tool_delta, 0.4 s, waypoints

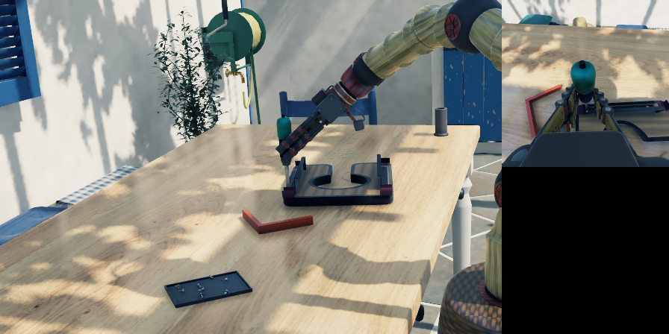R 60 446 1792, -73 67 13, 17 0 98, 30. Base. Camera 591, -2 26 96, 100 8 0

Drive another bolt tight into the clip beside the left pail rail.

R500500500501500501470 B500500500
